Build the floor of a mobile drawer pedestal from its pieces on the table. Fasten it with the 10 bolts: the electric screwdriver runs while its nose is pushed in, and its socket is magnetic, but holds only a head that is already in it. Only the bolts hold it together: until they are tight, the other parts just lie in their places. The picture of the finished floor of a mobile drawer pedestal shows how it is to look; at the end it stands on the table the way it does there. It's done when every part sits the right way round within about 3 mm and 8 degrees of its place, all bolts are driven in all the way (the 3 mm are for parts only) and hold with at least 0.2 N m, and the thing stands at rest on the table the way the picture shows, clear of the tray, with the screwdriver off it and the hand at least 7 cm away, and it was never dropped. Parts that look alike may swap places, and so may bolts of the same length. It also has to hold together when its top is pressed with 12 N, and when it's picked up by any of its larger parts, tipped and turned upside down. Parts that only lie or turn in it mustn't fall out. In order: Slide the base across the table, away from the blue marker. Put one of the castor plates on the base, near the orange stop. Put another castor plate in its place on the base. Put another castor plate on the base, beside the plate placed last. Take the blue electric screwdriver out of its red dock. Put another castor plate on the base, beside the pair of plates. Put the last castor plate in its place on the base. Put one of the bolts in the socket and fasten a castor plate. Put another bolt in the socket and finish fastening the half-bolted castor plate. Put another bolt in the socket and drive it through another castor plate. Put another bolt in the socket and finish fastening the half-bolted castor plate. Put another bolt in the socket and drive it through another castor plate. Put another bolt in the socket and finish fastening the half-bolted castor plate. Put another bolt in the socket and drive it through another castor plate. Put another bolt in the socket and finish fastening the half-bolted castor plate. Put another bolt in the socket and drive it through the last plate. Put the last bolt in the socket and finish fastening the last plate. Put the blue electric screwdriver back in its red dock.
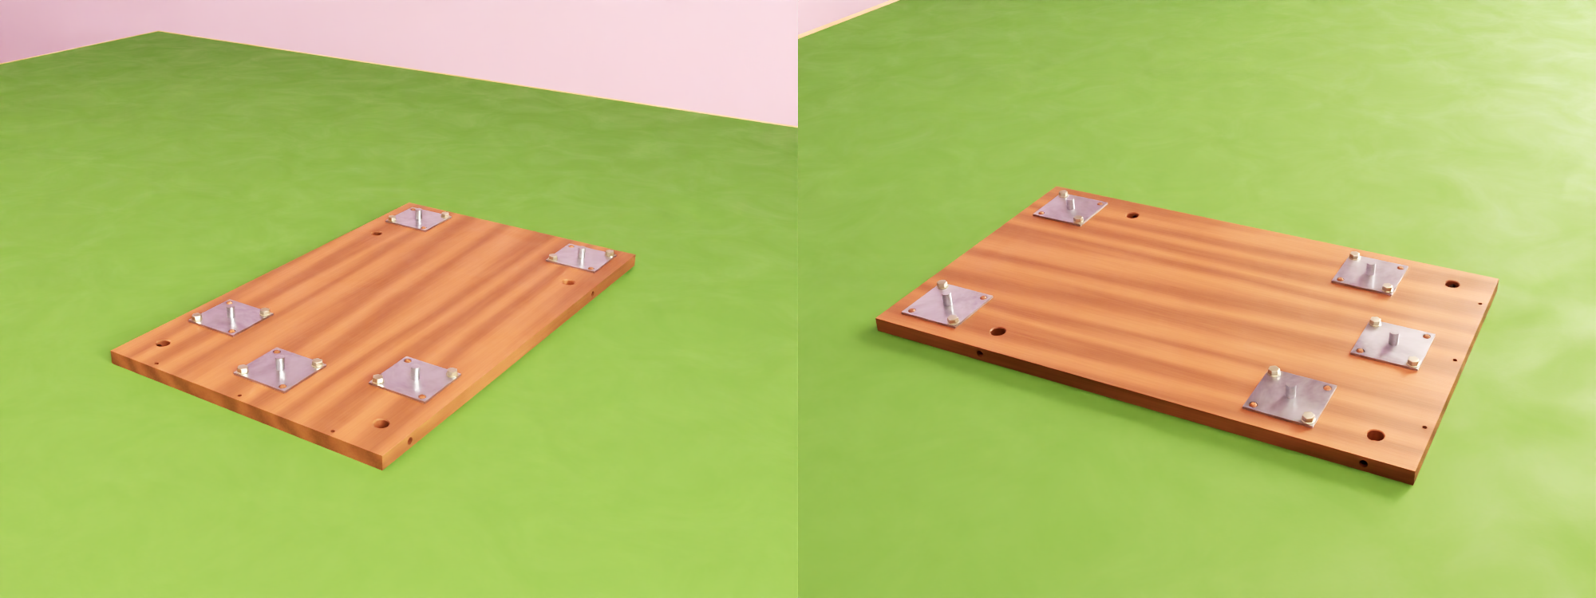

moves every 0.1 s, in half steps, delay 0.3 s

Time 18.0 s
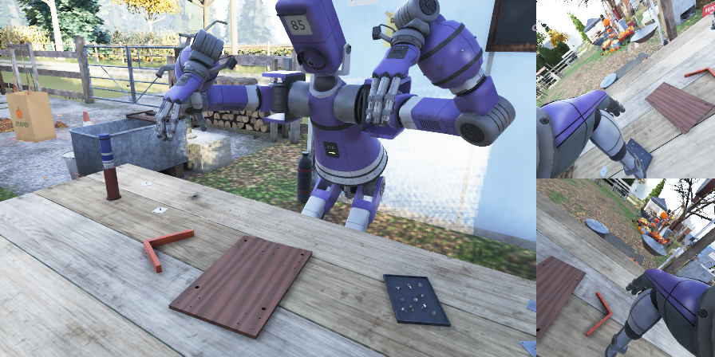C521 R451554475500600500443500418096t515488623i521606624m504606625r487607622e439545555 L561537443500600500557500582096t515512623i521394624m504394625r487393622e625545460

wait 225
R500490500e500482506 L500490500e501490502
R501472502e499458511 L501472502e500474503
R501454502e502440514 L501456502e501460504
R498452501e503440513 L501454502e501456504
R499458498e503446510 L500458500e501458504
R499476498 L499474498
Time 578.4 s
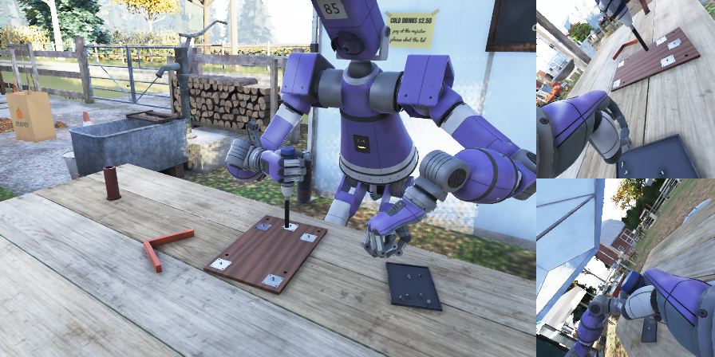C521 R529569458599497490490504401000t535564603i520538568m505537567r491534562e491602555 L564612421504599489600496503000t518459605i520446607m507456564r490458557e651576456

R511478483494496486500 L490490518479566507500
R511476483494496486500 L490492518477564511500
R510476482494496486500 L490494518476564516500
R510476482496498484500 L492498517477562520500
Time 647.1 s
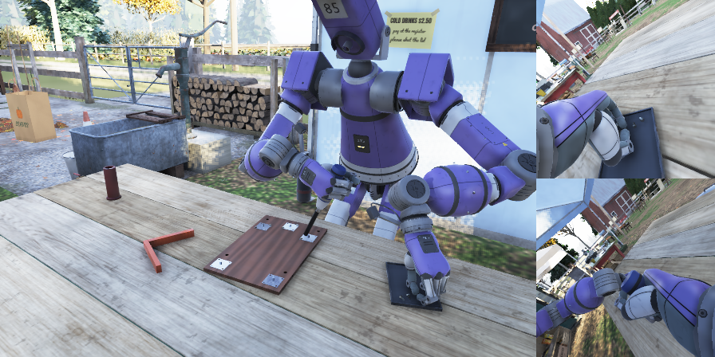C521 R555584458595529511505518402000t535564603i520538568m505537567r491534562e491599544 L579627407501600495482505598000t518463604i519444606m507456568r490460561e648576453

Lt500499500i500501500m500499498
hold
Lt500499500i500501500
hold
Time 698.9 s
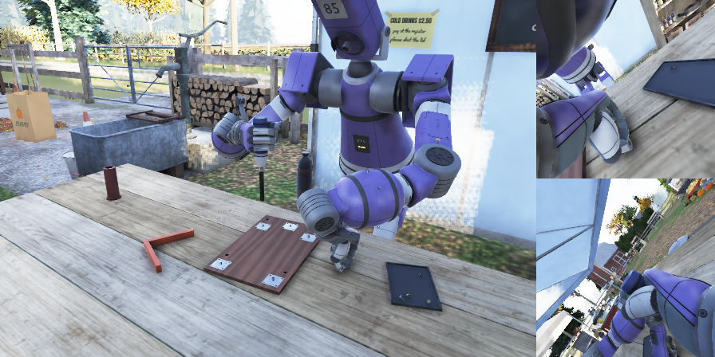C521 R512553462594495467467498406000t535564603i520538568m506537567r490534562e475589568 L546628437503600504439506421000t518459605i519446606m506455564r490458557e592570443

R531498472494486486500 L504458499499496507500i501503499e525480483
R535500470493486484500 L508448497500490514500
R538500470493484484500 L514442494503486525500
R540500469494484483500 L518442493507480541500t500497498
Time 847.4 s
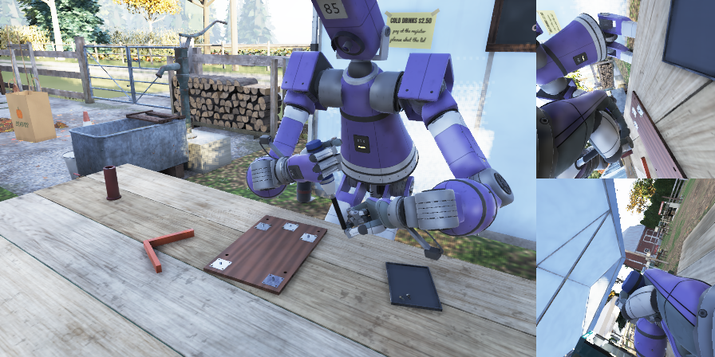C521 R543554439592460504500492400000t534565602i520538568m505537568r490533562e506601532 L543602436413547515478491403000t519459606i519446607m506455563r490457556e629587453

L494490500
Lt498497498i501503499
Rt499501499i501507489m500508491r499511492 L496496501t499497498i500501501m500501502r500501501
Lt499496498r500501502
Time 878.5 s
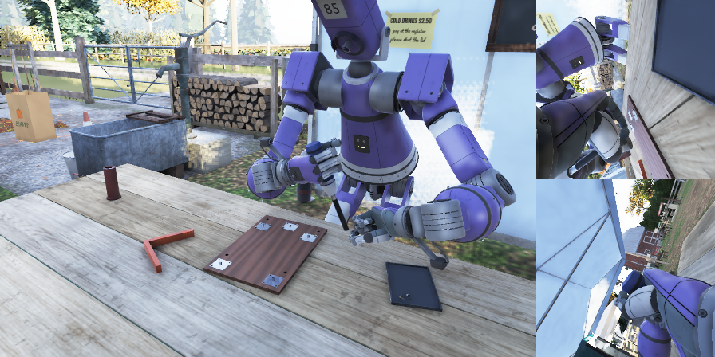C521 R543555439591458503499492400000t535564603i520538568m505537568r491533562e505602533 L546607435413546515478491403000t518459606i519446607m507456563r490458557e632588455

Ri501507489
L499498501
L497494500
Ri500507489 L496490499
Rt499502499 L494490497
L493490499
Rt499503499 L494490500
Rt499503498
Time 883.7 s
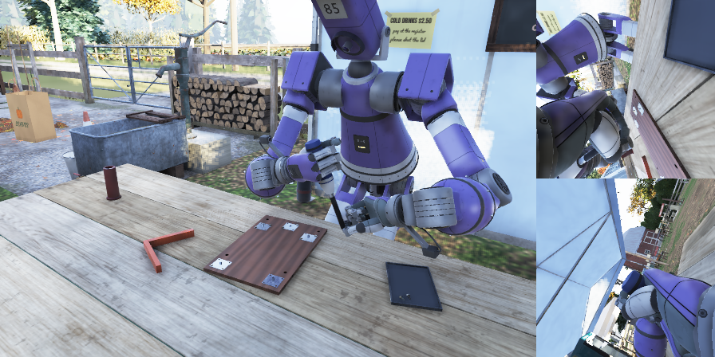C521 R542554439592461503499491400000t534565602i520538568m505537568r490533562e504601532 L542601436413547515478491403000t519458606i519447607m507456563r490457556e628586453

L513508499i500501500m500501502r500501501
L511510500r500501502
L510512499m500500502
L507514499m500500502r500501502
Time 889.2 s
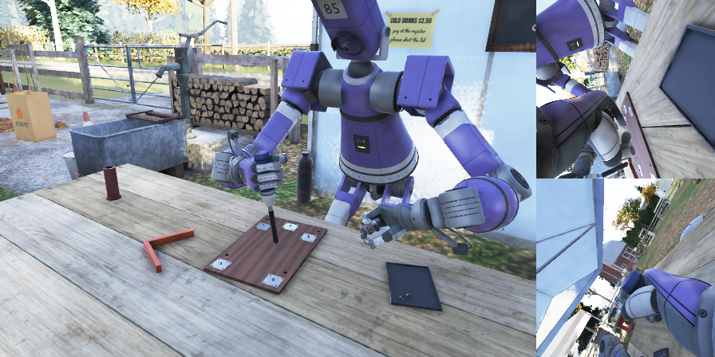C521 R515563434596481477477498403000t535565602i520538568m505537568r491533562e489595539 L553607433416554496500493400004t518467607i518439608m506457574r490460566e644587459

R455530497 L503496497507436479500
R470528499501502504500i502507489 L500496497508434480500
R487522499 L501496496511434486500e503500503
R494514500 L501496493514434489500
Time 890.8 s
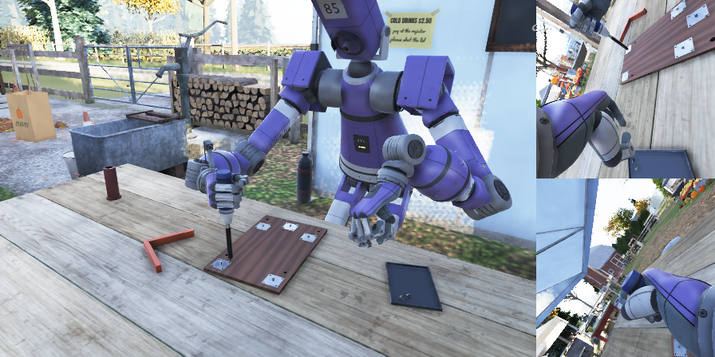C521 R493576432593495465464500407000t535564602i520538568m506537568r491533562e485592539 L560607425521592467594490532004t518467607i518439608m506457574r490460566e636594463

Rt499502499 L511502483510434513500
L513504484507434513500
L514506483506432514500
Rm499507490 L514506483503432514500
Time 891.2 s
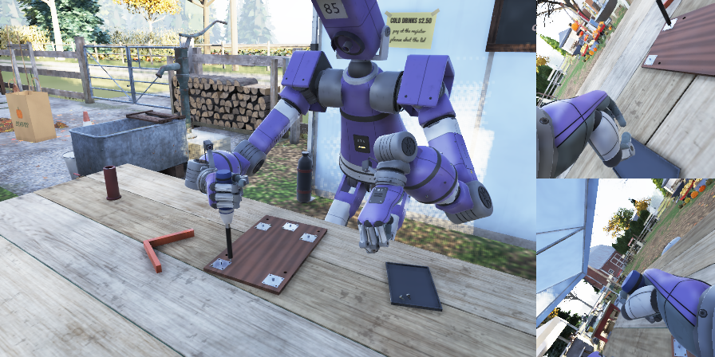C521 R493576432593495464464500407000t535564603i520538568m506537568r491533562e485592539 L562607422525596488569491572004t518467607i518439608m506457574r490460566e627598464

Ri500507489 L516508482501432513500
L516508482500438511500
L513504482497448511500e438526540
Rm500507490 L513506484496452510500e424532551
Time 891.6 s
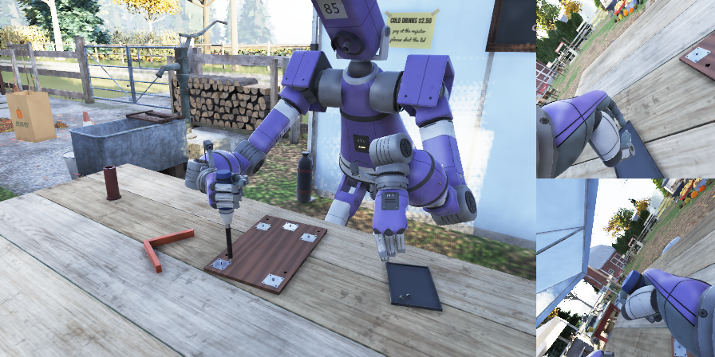C521 R493576432593495465464500407000t535564603i520538568m505537568r491533562e485592539 L564608419517598503527492596004t518467607i518439608m506457574r490460566e619601467

Rr499510491 L514510489496452507500e434522544
Ri501507489 L518512482494444506500e451510527
Rt499503498 L523512475492438506500e453502518
L524514473492436503500
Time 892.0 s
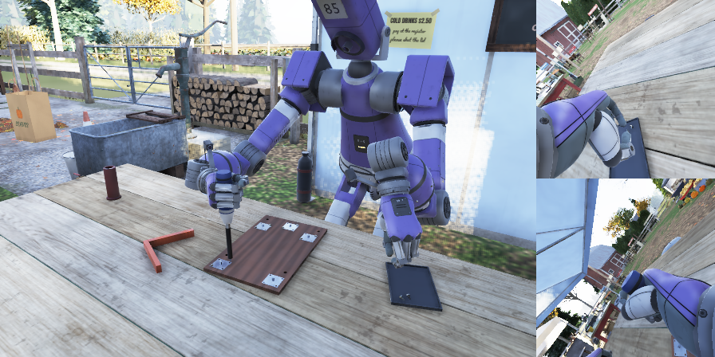C521 R493576432593495465464500407000t535564603i520538568m505537568r491533562e485592539 L567610415507600507490494599004t518467607i518439608m506457574r490460566e608606473

Rm501507490 L521512473490442501500e463494506
L518510476492452500500
Rt499503498i502507489 L514508483496466499500
L510504490499480499500
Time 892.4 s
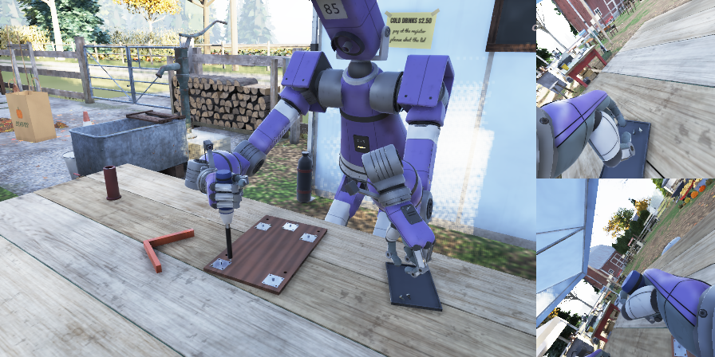C521 R493576432593495464464500407000t535564602i520538568m505537568r490533562e485592539 L571612410501600504448497586004t518467607i518439608m506457574r490460566e598607478

Rt499504498 L504502496497490500500
Rt499502499
Rt500501499
hold
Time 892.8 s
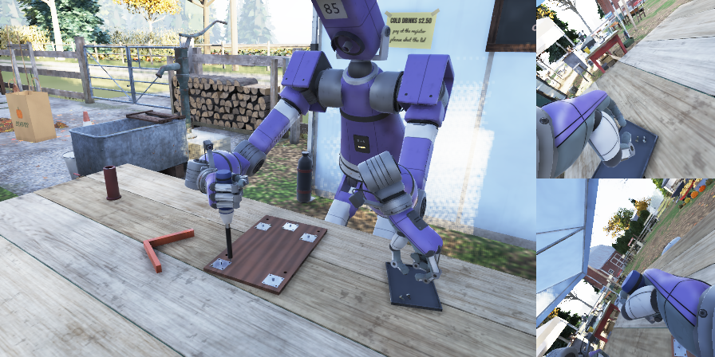C521 R493576431593495464464500407000t535564602i520538568m506537568r490533562e485592539 L574613407500600501431500572004t518467607i518439608m506457574r490460566e594605477

Ri501507489
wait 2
Rm500507490r500511492
Rt499502500
hold
Rt498503499
Rt499502499
hold
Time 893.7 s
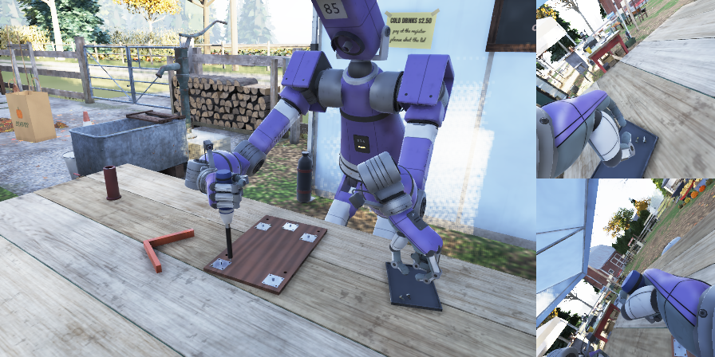C521 R493576432593495465464499407000t535564602i520538568m506537568r491533562e485592539 L574614407500600500430500572004t518467607i518439608m506457574r490460566e594605477

Rr499511492
hold
Ri500507489
Rm499507490
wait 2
Rt499502498
hold
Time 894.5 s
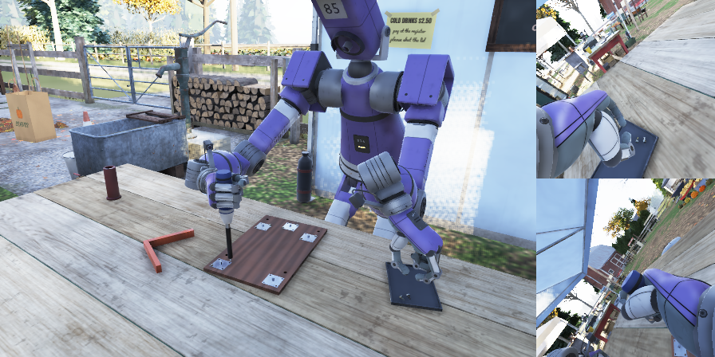C521 R493576432593495465464499407000t535564603i520538568m505537568r491533562e485592539 L574614407500600500430500572004t518467607i518439608m506457574r490460566e594605477

Rt499503498i501507489
R497500500t499503498m500507490r499510491
R496502501
R496502501
R499504501t499503498m501507491
R500504500
R500504500t499504498i502507489
R500504500
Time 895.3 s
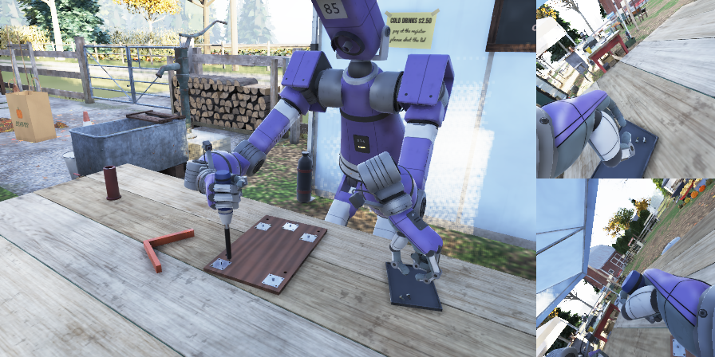C521 R492576432593495465464500407000t535564602i520538568m505537568r491533562e485592539 L574614407500600500430500572004t518467607i518439608m506457574r490460566e594605477

R500504500
R500504500t499502499
R500498500t499501499
Rr499511492
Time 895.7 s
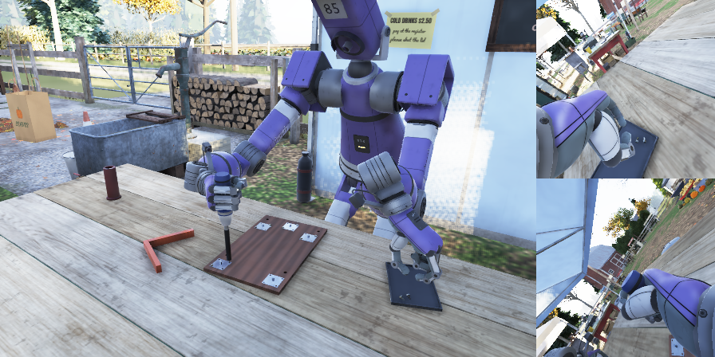C521 R492577432593495464464500407000t535565602i520538568m506537568r491533562e485592539 L574614407500600500430500572004t518467607i518439608m506457574r490460566e594605477

hold
Ri501507489
Rm500507490
hold
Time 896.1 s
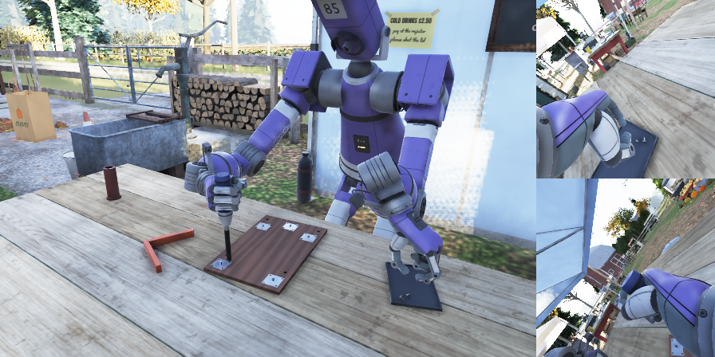C521 R492577432593495465464499407000t535564602i520538568m506537568r491533562e485592539 L574614407500600500430500572004t518467607i518439608m506457574r490460566e594605477

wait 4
Rm499507490
hold
Ri500507489
hold
Rm500507490
hold
hold
Rt500502499
Rt500503499i501507489
Rm501507490
hold
Rt499503498
hold
Rt499504497i502507489
hold
hold
R501500499t499502499m500507490
Rt499501499
R501500499
Rt499501499
R500500500r499510491
R497500500i501507488
R499500501
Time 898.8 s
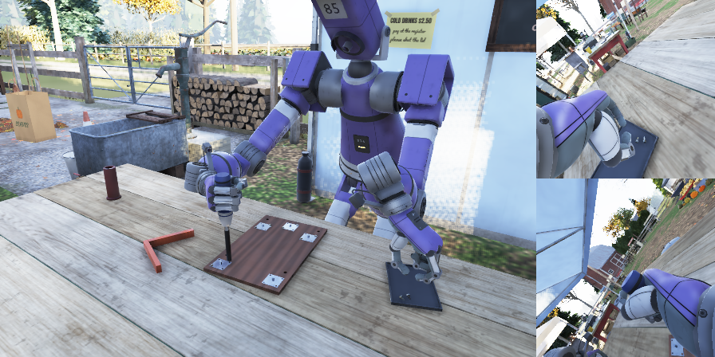C521 R492578431593495464464500407000t535564602i520538568m506537568r491533562e485592539 L574614407500600500430500572004t518467607i518439608m506457574r490460566e594605477

hold
hold
R500500500
Ri500507489
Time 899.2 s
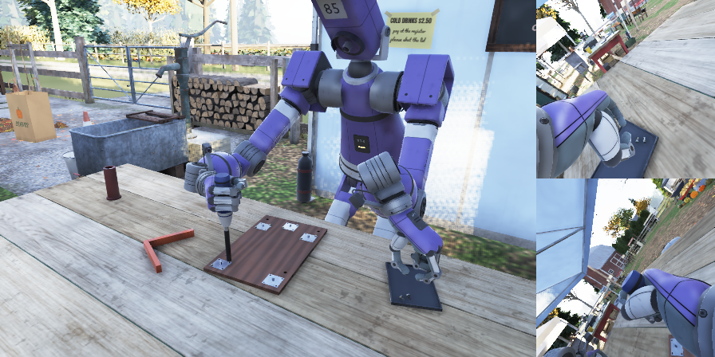C521 R492578432593495465464500407000t535564602i520537568m506537568r491533562e485592539 L574614407500600500430500572004t518467607i518439608m506457574r490460566e594605477

Rt499502499
Rm499507490
Rt499503499i501507489
Re530516484
Rr499511492
R500504500t499503498
R500510500m500507490
R500518500t499504498
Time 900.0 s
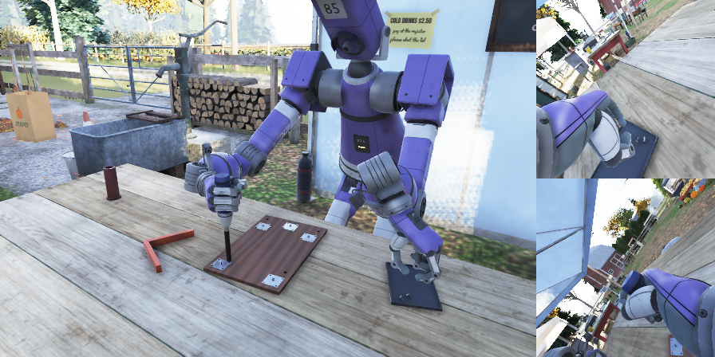C521 R492578432593494465464499407000t535564603i520538568m505537568r491533562e487594538 L574614407500600500430500572004t518467607i518439608m506457574r490460566e594605477

R500524500
R500522500
R500518500501500501500t499503498m500507490
Rt499501499
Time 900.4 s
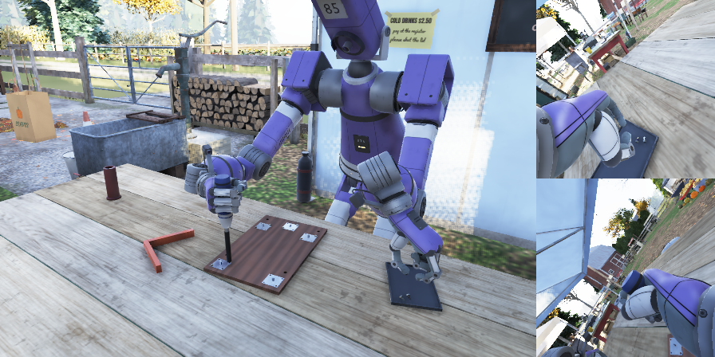C521 R492579432593495464464499407000t535564602i520538568m505537568r491533562e489595537 L574613407500600500430500572004t518467607i518439608m506457574r490460566e594605477

R497516500
hold
R497514500t499502498i501507489
Rt499503498
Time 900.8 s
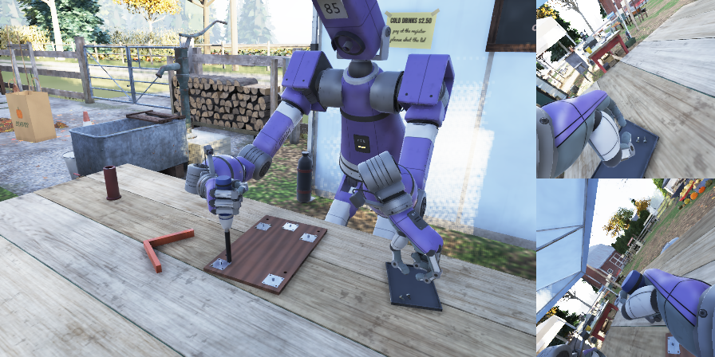C521 R493580432593497464464499407000t535564603i520538568m505537568r491533562e489595537 L574613407500600500430500572004t518467607i518439608m506457574r490460566e594605477

hold
hold
Rt499503498
hold
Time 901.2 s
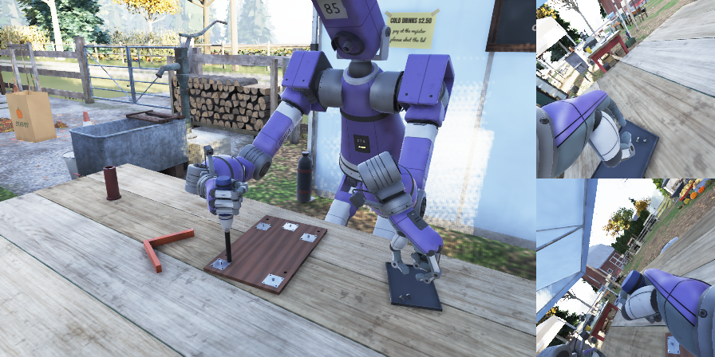C521 R493580432593496464464499407000t535564602i520538568m505537568r491533562e489595537 L574614407500600500430500572004t518467607i518439608m506457574r490460566e594605477

R497514500
Rt499504498m500508491
hold
R497514500
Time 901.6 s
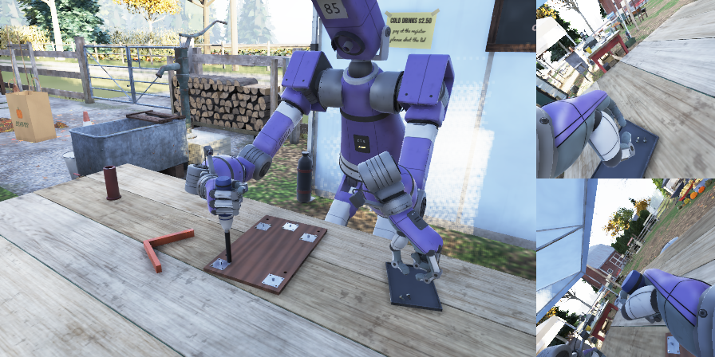C521 R493580432593496464464500407000t535564602i520538568m505537568r491533562e489595537 L574613407500600500430500572004t518467607i518439608m506457574r490460566e594605477

Rt499501499
hold
Rm500507490
R497514500
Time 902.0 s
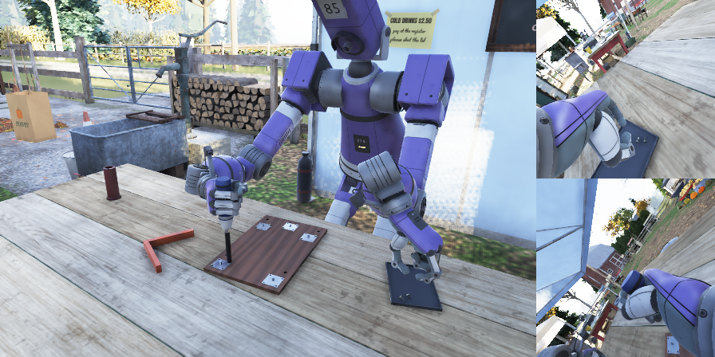C521 R493580431593496464464500407000t535565602i520538568m506537568r491533562e489595537 L574613407500600500430500572004t518467607i518439608m506457574r490460566e594605477

hold
hold
hold
R497514500t499502499
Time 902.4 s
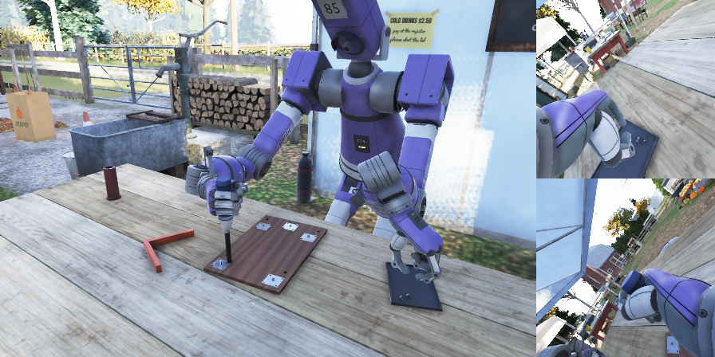C521 R493580431593496464464500407000t535564602i520538568m506537568r491533562e490595537 L574613407500600500430500572004t518467607i518439608m506457574r490460566e594605477

Rt499503499
hold
R496514501
Rt499502499
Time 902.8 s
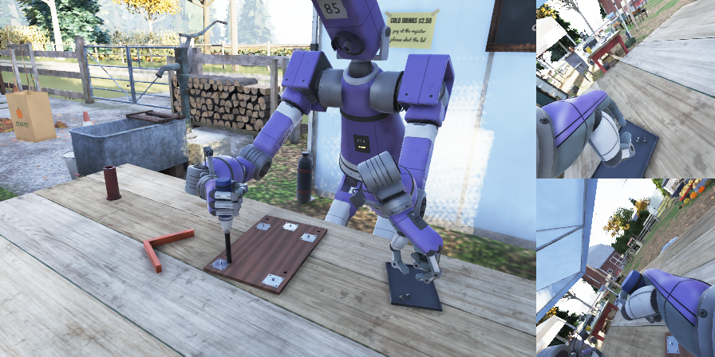C521 R493580431593496464464500407000t535564602i520538568m506537568r491533562e490595537 L574613407500600500430500572004t518467607i518439608m506457574r490460566e594605477

hold
hold
Re548518472
Rt499503498
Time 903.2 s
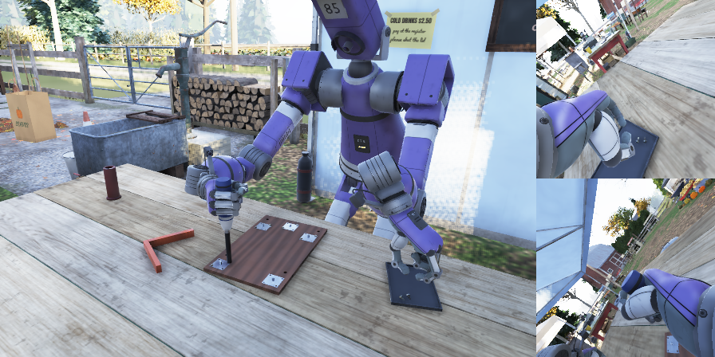C521 R493581432593496464464499407000t535564603i520538568m506536568r491533562e489595537 L574613407500600500430500572004t518467607i518439608m506457574r490460566e594605477

hold
Rt499502499
hold
Rt499502498
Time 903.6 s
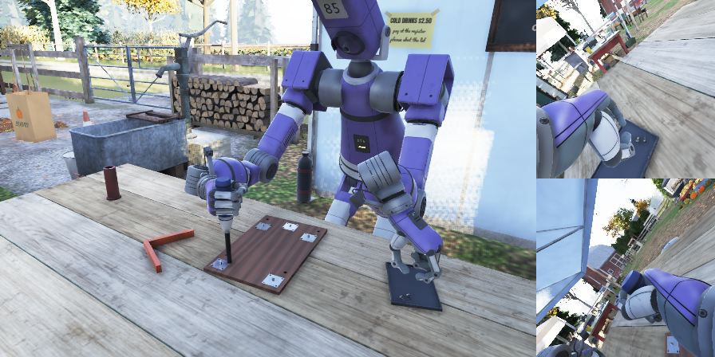C521 R493580432593496464464499407000t535564603i520538568m506536568r491533562e495597534 L574613407500600500430500572004t518467607i518439608m506457574r490460566e594605477

Rt499503498
hold
hold
Rt499503498
hold
Rt499504498
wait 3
Ri501507490r499510491
hold
Rt498504497
hold
Rt498505497
Rt499502499
Rt500501500m499508491
hold
hold
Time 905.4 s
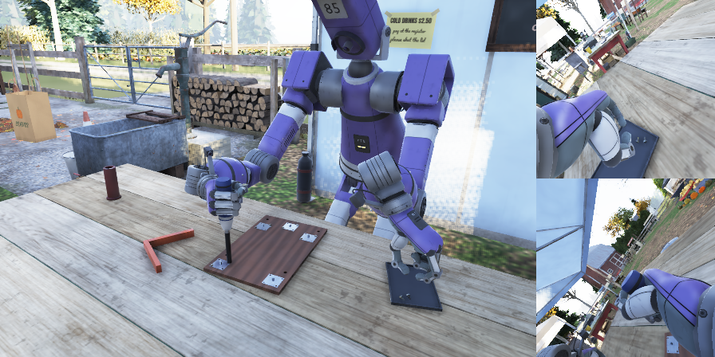C521 R493581432593496464464499407000t534565602i520538568m506536568r491533562e495597533 L574613407500600500430500572004t518467607i518439608m506457574r490460566e594605477

hold
Rm500507490
Rt499502498i500507489
hold
Rt499503498
hold
hold
Ri501507489
Rt498503498
hold
Rt498504498
hold
Rt499504498
hold
hold
Rt499504497
hold
hold
hold
Rt499504497
hold
hold
hold
Rt499504498
hold
hold
hold
Rt499505497
hold
hold
hold
hold
Rm500507489
hold
Rt498505497
R497514500
hold
hold
Rm500507490
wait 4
Rt499505496i501506488
hold
R500514497501500501500r499511491 L499502499
R506514492506500506500t499502499e492498503 L499506499
R517516483511500511500t499500500m499507490e482492504 L499516499500498500500
R528522474518500521500 L499532499499496499500
R538528467523500528500t500501500e479480493 L500542500499496499500
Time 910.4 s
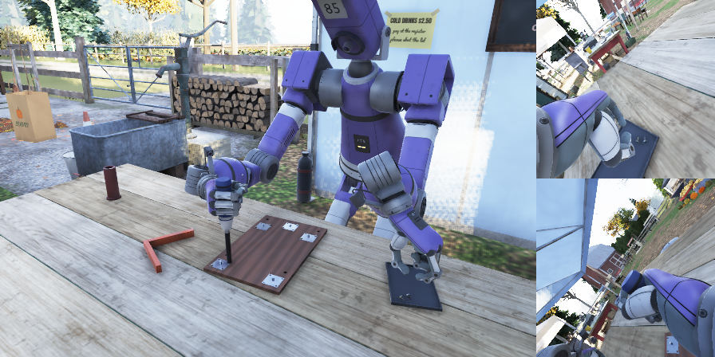C521 R493581431593497464464499407000t535566601i520538568m506536568r491533562e495597533 L574613407500600500430500572004t518467607i518439608m506457574r490460566e594605477

R540532466524500530500 L500546500500496497500
R535532467523500528500i501507489 L500542500500496500500
R530528473520500523500 L499534499500498500500
R520518480513500516500r499511492 L499522499
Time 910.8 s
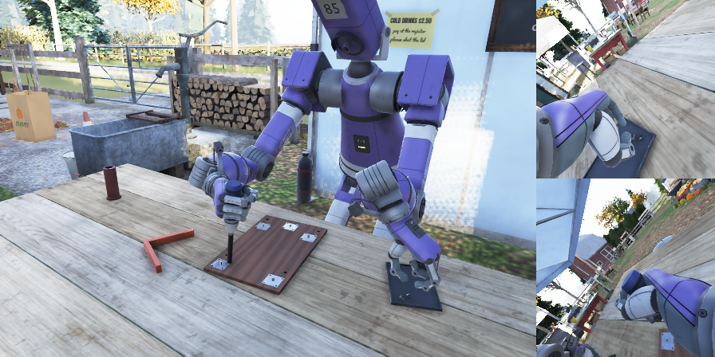C521 R499584426593514465464506407000t535564602i520537568m505536568r491533562e491594533 L574619407501600499429501570004t518467607i518439608m506457574r490460566e594607480

R513504487 L499514499
R507492493 L500508500
R504478496497500497500
R503474497m500508490
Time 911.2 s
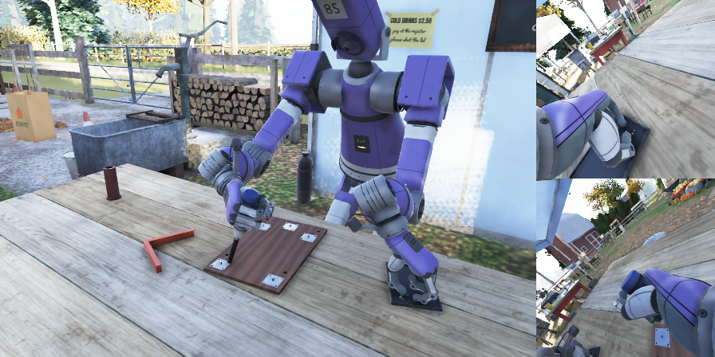C521 R505589421589534468462512408000t535563603i520537568m505536568r491533562e489590529 L574626407501600499428501569004t518467607i518439608m506457574r490460566e595608482

R501484499497498497500t499502498
Rt499503498
hold
R500498500m501508491
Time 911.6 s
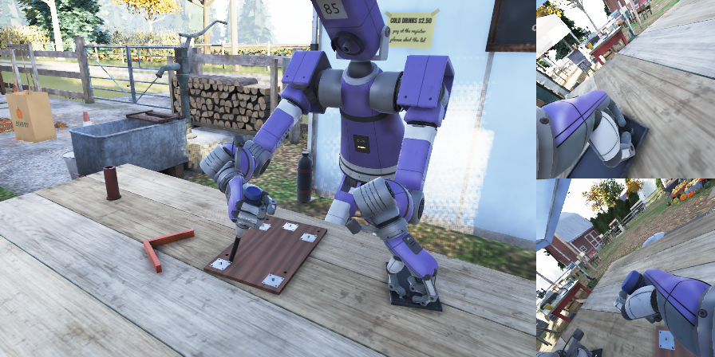C521 R506586420589533468462513408000t535563603i520537568m505536568r491533562e489589528 L574627407501600499428501569004t518467606i518439608m506457574r490460566e595608482

Rt498503498
Rt498504498 Lt499500500
Rt499503498 L500504500
Rt500502499
Rt500501499
hold
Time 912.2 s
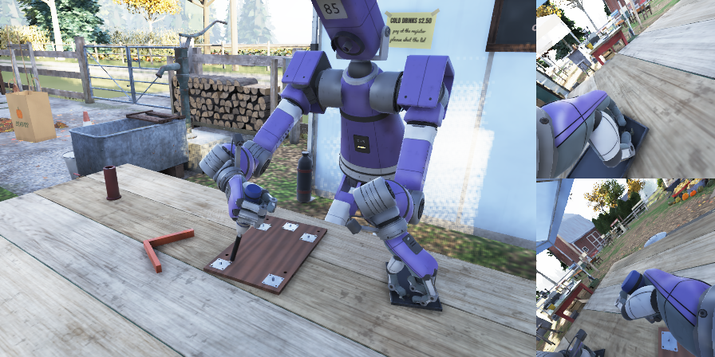C521 R506585420590531468463512408000t535564602i520538568m506537568r491533562e490589527 L574627407501600499428501569004t517467606i518439607m506457574r490460566e595608482

Rm500507490 Li500500501
Rt499502499 Lt500499501i500501501
Lt500499500i500501500
Rt499503499 Lt501496499i501503499m500500497r500500498
Lt501496498i501504498r500500497
Lm500500497
Rt499502499 L501504501m500500497r500500497
Lt500499500m500500497r500500497
Lm500500497
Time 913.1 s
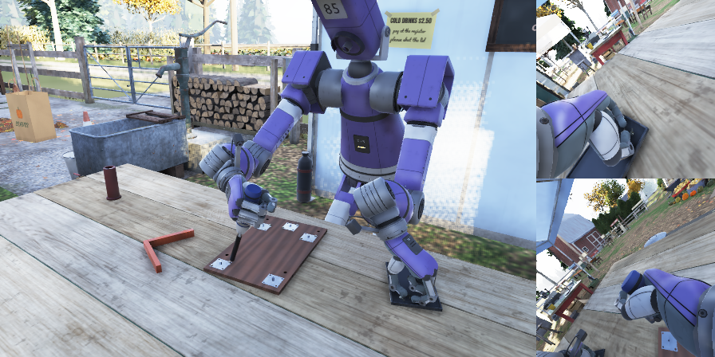C521 R506585420590531468463512408000t535564603i520537568m506537568r491533562e490589527 L574627407501600499428501569001t517465606i519441607m506457573r490460565e595608482

R500500500m499507490 Lt500499500i500501501m500500497r500500497
L500504500m500500497
Lt500499500m500500497r500499498
Lt500499500i500501501m500499498r500499498
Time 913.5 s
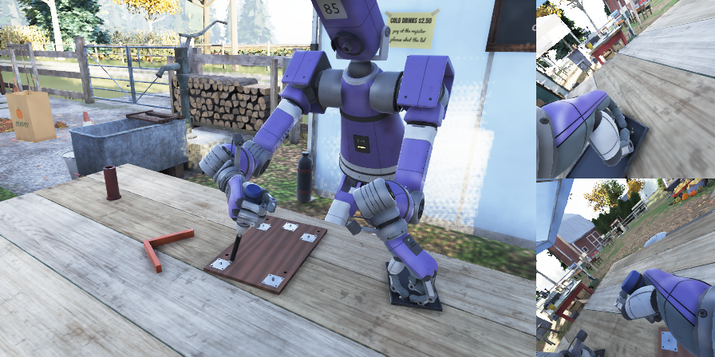C521 R506585420590531468463512408000t535564603i520538568m506537568r491533562e490589527 L574627407501600499428501569000t518462604i519443605m506457569r490460561e595608482

Lm500499498
Rt499502498m500507490 L499502501t500499500r500499499
Rt499503498 L499504501t500499500i500501501
Lt500498500r500499499
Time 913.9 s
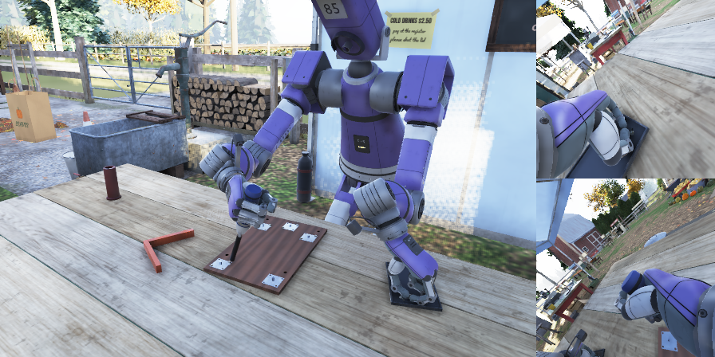C521 R506585420590531468463512408000t535564603i520537568m505537568r491533562e490589527 L574627407501600499428502569000t518461604i519444605m506457565r490459558e595608482

Rt499503498i501507490
L499498501i500501501
Rt499504498m501507490 L499500501
L500508500t500499500i500502500
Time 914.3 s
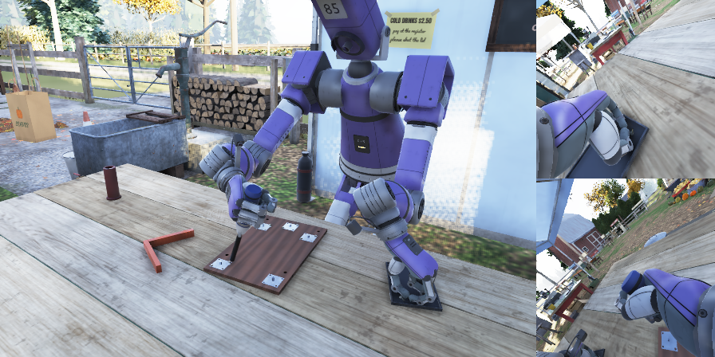C521 R506585420590531468463512408000t535564602i520537568m505537568r491533562e490589527 L574627407501600499428502569000t518460604i519446605m506456564r490458557e595608483

Lt500498500
Rt499503498
Rt499501499i501507489
hold
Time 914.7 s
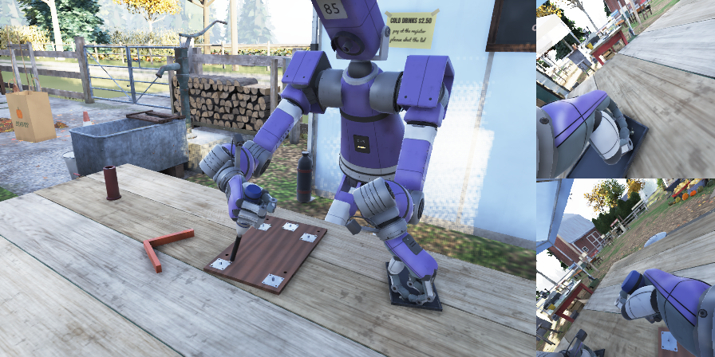C521 R506585420590531468463512408000t535565602i520538568m506537568r491533562e490589527 L574627407501600499428501569000t518460605i519446606m506456564r490458556e595608483

hold
Lt500498499e421492551
Rm500507490
Rt499502499
Rt499503499
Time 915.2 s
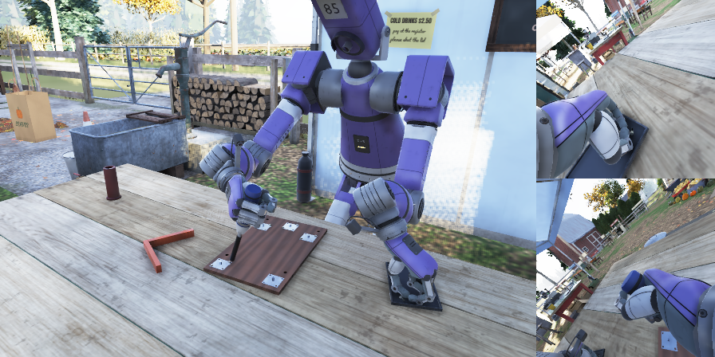C521 R506585420590531468463512408000t535564602i520538568m506537568r491533562e490589527 L574627407501600499428502569000t518459605i519446606m506456564r490458556e595608483

R501498499501502504500
hold
R500500500501500501500t499503498
Rr499510491
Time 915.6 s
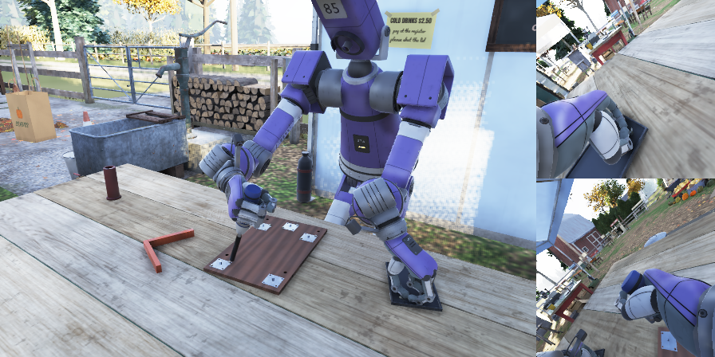C521 R506585420590531468463512408000t535564603i520538568m506537568r491533562e490589528 L574627407501600499428501569000t518459605i519446606m506456564r490458556e585607489

Rt499504497
hold
hold
hold
